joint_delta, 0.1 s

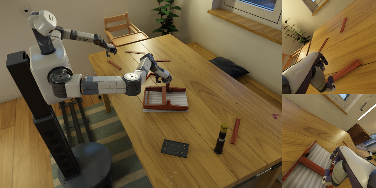R joints 83 21 -93 75 48 -80 89, 689 -116 160, 0 0 -100, 88 -47 0, 21, tips 17 21 106, 17 72 107, 7 43 75, -10 40 66, -21 39 59. L joints 60 84 -83 89 65 -34 35, 521 563 98, 0 0 -100, -97 -25 0, 25, tips 16 -19 106, 16 -74 108, 6 -43 74, -10 -40 66, -21 -39 60. Torso joints 701. Base. Camera 125 -1159 1037, 27 73 -63, 91 -40 -7

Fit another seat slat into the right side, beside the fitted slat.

R500500500499500500500499t500500499i500500500m500500500r500500500l500501499 L489489496490483512520501t500500500i500500500m500500500r500500500l500500500
